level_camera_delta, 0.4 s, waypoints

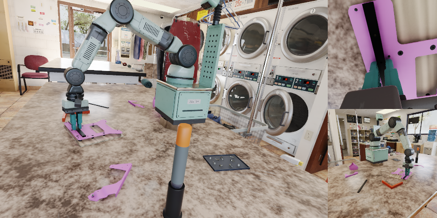R -358 339 745, 0 100 0, 74 0 67, 13. Camera 371, 3 28 96, 99 -10 0

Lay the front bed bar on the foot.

R499500500500500500514
